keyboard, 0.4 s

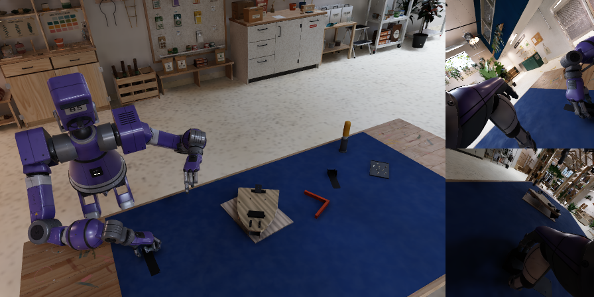R -375 1082 894, 0 100 0, 88 0 48, 55, tips 15 12 124, 23 82 125, 6 82 125, -10 40 67. L -177 841 1012, -3 90 -43, 8 43 90, 64, tips 15 7 125, 15 -101 125, 6 -44 74, -10 -40 66. Base. Camera 1104, -3 54 84, 100 5 0

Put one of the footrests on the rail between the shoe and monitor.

R> x21 thumb 0 9 0 index 0 -8 0 middle 0 -7 0 L> x1
